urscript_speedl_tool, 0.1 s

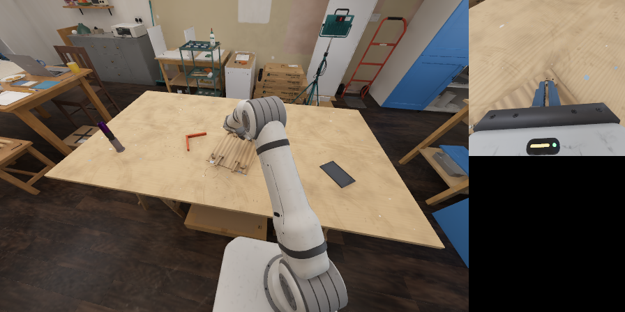R 117 618 712, 59 71 38, 57 -3 -82, 6. Base. Head 10 48. Camera 675, 0 74 67, 100 0 0

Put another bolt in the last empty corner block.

speedl(in_tool([0.029, 0.001, 0.026, 0.00, 0.00, 0.00]), a=5)
rq_move(255)
set_base([0.000, 0.000, 0.00])
set_head([0.00, 0.00])
